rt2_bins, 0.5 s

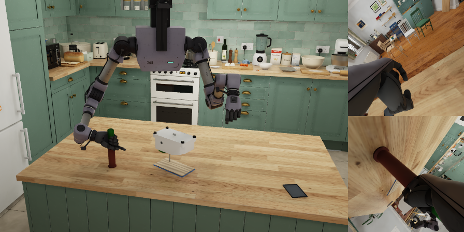R 350 -266 134, 70 70 -15, -70 63 -33, 0, tips 33 78 96, 26 110 121, 5 38 67, -11 32 64, -25 29 67. L 501 300 314, 0 0 -100, -96 26 0, 11, tips 16 -28 108, 23 -65 110, 5 -43 74, -11 -40 66, -27 -38 59. Base. Camera 2016 -203 901, -93 14 -33, 14 99 1

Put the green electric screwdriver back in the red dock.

0 128 128 128 128 128 128 10 115 66 146 128 126 130 128 179 174 124 179 177 118 179 167 128 128 128 128 128 128 224 128 128 128 128 128 128 128 128 128 128 128 128 128 128 128 128 128 128
